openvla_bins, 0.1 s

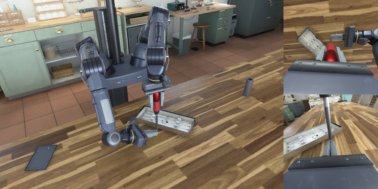R 62 183 990, 85 -1 52, 47 45 -76, 2. L 64 40 907, 5 83 55, -95 21 -24, 35. Base. Camera 742, -6 -85 -53

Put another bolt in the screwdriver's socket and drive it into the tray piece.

128 128 128 128 128 128 0 128 128 127 128 128 128 58 128 128 128
